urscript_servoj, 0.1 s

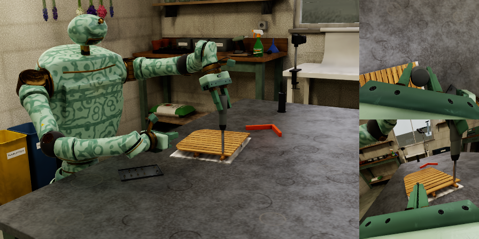R joints 70 16 -51 66 146 -72 121, 611 49 869, -8 99 -11, 100 8 0, 2. L joints 111 20 -74 59 104 -103 64, 749 169 974, 42 -4 -91, -8 -100 0, 34. Torso joints 175. Base. Camera 1631 -921 1314, -69 68 -26, 71 71 -4
servoj([1.2154, 0.2796, -0.8864, 1.1573, 2.5398, -1.2490, 2.1108]) # right
rq_move(251) # right
servoj([1.9414, 0.3562, -1.2980, 1.0233, 1.8073, -1.8043, 1.1174]) # left
rq_move(176) # left
set_torso([0.175])
set_base([0.000, 0.000, 0.0000])

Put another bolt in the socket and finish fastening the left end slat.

servoj([1.2149, 0.2778, -0.8864, 1.1526, 2.5411, -1.2513, 2.1087]) # right
rq_move(255) # right
servoj([1.9496, 0.3512, -1.2957, 1.0133, 1.8127, -1.8132, 1.1153]) # left
rq_move(199) # left
set_base([0.000, 0.000, 0.0001])
